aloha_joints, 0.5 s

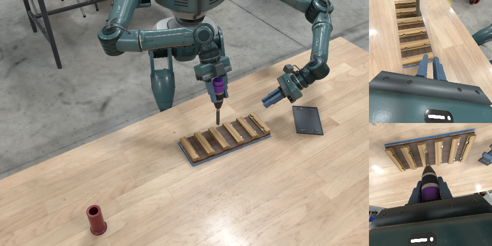R joints 78 24 -77 99 -123 82 -126, 534 -22 179, 45 16 -88, -33 94 0, 36. L joints 65 51 -80 80 -53 64 -91, 497 173 86, -6 -76 -64, -98 16 -10, 14. Torso joints 355. Base. Camera 1403 -338 949, -70 16 -70, 22 98 1
[1.137, 0.885, -1.389, 1.389, -0.922, 1.123, -1.585, 0.13, 1.363, 0.411, -1.346, 1.729, -2.142, 1.436, -2.203, 0.33, 0.355, 0.000, 0.000, 0.000]

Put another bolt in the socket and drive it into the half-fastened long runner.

[1.366, 0.971, -1.568, 1.402, -1.365, 1.299, -1.530, 0.13, 1.355, 0.413, -1.352, 1.730, -2.148, 1.425, -2.209, 0.00, 0.355, 0.000, 0.000, 0.000]
